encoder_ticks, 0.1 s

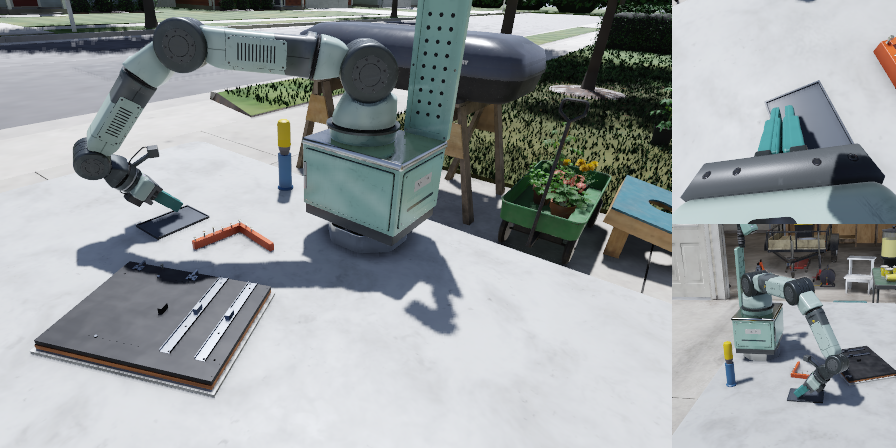R joints 49 78 3 64 -27 79 -19, 252 -427 32, -69 16 -70, 22 98 0, 6. Camera 778 489 527, -70 -53 -48, -61 79 3
2600,2931,2083,2782,1744,2951,1833,6

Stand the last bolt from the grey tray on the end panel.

2605,2876,2092,2835,1748,2935,1822,7
